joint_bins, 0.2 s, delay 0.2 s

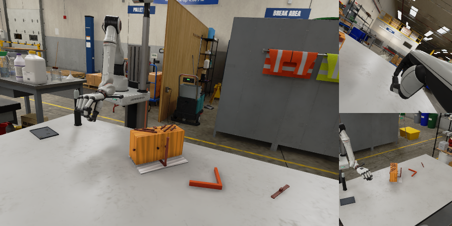R joints -37 31 135 33 -70 20, 570 347 130, 53 29 -80, 75 29 60, 0, tips 25 55 155, 26 76 157, 9 62 100, -14 58 90, -30 57 81. Torso joints 532. Base. Camera 1133 1188 503, -81 -51 -30, -55 83 10

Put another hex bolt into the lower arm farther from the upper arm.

132 129 123 98 127 128 0 128 128 128 128 128 128 128 128 128 128 128 128 128 128 128 128 128 128 128
